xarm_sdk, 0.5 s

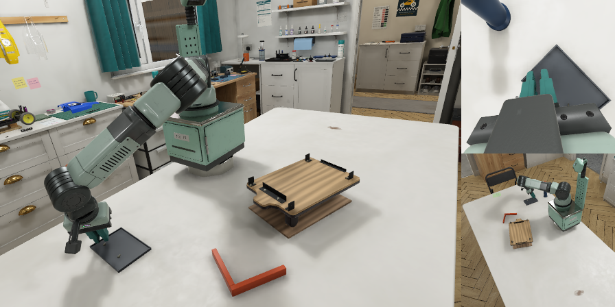R 50 -515 33, -33 27 -91, 62 78 0, 12. Camera 717 -763 517, -57 71 -41, 80 59 -8
arm.set_servo_cartesian([49.8, -514.5, 32.6, 179.8, -25.1, 141.5])
arm.set_gripper_position(106)

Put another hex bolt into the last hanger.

arm.set_servo_cartesian([51.4, -513.2, 23.4, 179.8, -25.1, 144.5])
